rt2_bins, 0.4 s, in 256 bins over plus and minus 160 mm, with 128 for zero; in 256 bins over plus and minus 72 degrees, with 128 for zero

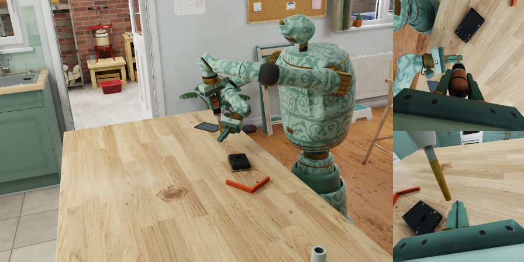R 503 -60 844, 76 42 -49, 49 -87 0, 2. L 529 -34 1027, -18 -12 -97, 95 23 -21, 34. Base. Camera 1096 1550 1566, -26 -89 -37, -95 31 -6

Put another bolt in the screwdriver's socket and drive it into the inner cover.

0 128 128 128 128 128 128 255 140 122 122 128 128 128 254 128 128 128
